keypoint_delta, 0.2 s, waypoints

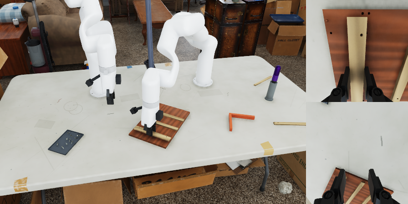R -204 695 1062, 0 100 0, -1 0 100, 41. L -9 818 968, 0 100 0, 46 0 89, 23. Camera 861, 0 56 83, 100 0 0

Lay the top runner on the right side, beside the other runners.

R500500500 L501501504489500479511500521
